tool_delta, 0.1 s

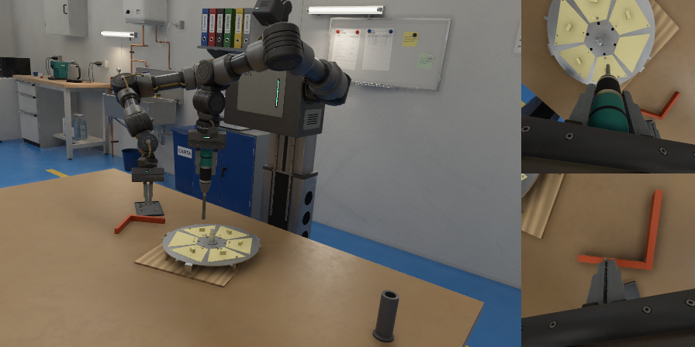R -360 520 1410, 11 92 -37, -97 1 -26, 2. L -142 342 1240, -1 100 0, -100 -1 -7, 36. Base. Camera 1353, 2 26 96, 100 -7 0

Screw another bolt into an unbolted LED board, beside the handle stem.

R551486510508540488498 L479536482500500525464 B500500500
